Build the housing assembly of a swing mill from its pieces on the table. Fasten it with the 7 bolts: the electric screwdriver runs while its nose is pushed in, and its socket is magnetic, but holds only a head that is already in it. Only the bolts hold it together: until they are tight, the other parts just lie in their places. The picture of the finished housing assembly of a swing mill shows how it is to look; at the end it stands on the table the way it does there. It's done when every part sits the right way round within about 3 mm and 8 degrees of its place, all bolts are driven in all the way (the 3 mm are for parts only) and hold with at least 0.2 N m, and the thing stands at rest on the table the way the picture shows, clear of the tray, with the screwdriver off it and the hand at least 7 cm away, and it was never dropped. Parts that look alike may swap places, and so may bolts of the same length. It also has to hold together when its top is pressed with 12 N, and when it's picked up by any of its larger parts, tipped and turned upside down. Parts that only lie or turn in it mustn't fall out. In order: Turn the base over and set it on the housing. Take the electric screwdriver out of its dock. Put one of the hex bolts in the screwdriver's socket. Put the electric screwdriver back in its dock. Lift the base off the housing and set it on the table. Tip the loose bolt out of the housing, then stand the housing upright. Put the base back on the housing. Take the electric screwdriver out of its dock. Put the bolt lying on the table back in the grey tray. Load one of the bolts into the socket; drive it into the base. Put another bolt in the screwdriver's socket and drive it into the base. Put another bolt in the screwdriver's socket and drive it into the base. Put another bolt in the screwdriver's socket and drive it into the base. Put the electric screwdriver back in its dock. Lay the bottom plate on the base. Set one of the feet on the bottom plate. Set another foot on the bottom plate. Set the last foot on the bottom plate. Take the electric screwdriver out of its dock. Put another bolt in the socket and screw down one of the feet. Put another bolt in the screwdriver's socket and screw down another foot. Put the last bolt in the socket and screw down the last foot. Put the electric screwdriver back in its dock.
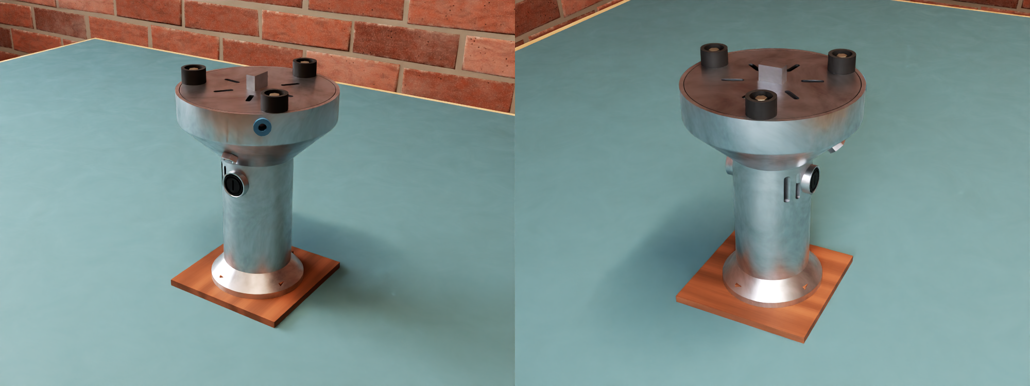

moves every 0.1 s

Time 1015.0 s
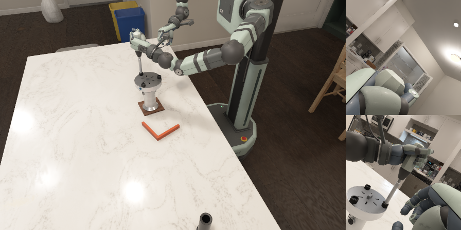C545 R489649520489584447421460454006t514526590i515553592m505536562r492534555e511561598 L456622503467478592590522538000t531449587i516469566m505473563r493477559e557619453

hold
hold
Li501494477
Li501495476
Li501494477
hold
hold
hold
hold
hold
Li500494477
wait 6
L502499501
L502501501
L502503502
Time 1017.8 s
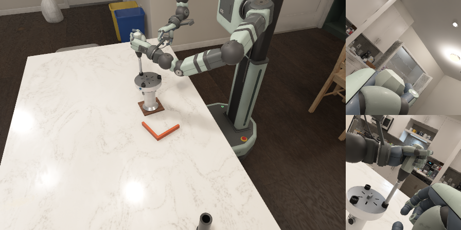C545 R489648520489584447421460454006t514526590i515553592m505536562r492534555e511561598 L457623503467479592590523537000t531449587i517469566m505473563r493477559e557620454

hold
L500506501
hold
L501505500
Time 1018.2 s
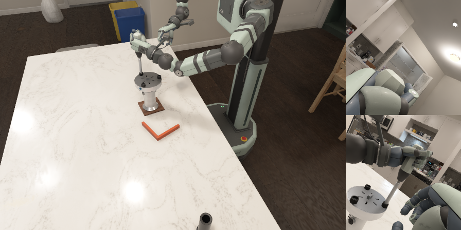C545 R489648520489584447421460454006t514526590i515553592m505536562r492534555e511561598 L456623503467479592590523537000t531449587i517469566m505473563r493477559e556620454

hold
hold
Le490492505
Li499494476
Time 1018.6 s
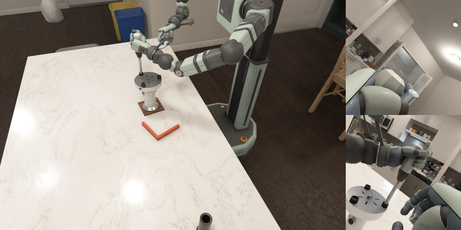C545 R489648520489584447421460454006t514526590i515553592m505536562r492534555e511561598 L457623503467478592590522537000t531449587i517469566m505473563r493477559e555618454

Li499494477
hold
L501505500
L501506500
